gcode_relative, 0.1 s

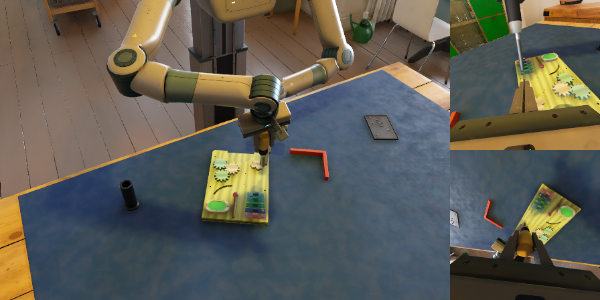R 565 -205 1001, -27 23 -94, -22 -96 -17, 34. L 490 -142 830, 66 -54 -52, -64 -77 0, 2. Base. Camera 1207 -673 1736, -64 34 -69, 47 88 0

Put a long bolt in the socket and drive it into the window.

T1 G91 G1 X0.0 Y0.0 Z0.0 A0.0 B0.0 C0.0 S0.3
T2 G91 G1 X1.1 Y-0.9 Z0.2 A0.0 B-0.3 C-0.4 S0.0
